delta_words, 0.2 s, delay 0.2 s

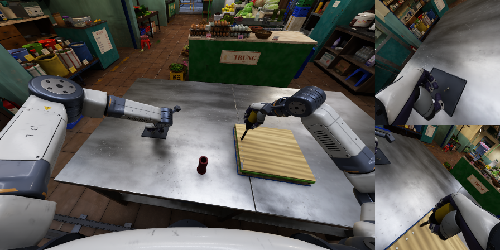R 285 418 388, -6 100 -1, -26 0 97, 27, tips 15 24 124, 24 65 126, 6 66 125, -10 43 56, -22 42 51. L -172 573 464, -1 100 0, 78 1 -63, 3, tips 17 -34 106, 18 -60 108, 6 -44 74, -10 -40 66, -22 -39 60. Base. Head 0 48. Camera 600, 0 74 67, 100 0 0

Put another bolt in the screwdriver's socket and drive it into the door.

R left 1 near 1 tipaway 1 close 15t502529490i498488496m500486494r500500500l501499501 L right 0 open 1t500500500i500500500m500500499r500500500l500500499 B500500500
